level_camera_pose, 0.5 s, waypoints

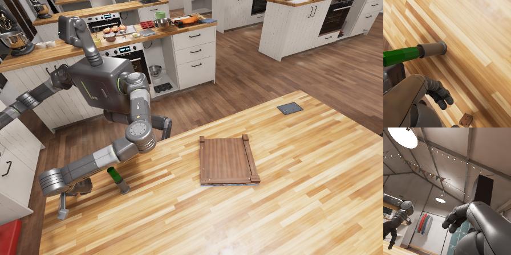R -915 570 505, 81 40 -43, 21 -88 -43, 48, tips 15 15 124, 24 78 125, 6 79 125, -10 40 65, -22 39 59. L -538 697 369, -70 70 13, -65 -55 -53, 33, tips 15 -23 125, 24 -71 125, 7 -70 125, -10 -40 66, -21 -39 60. Base. Camera 850, -5 69 72, 100 7 0
R271642376581540457521412457048t500500500i500500500m500500500r500500500l500500500 L366674342430570513435445447033t500500500i500500500m500500500r500500500l500500500 B500500500

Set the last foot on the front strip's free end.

R271642376581540457521412457049t500501500i499500500l500500499 L352679351465592516407465495033r500500499l500500499
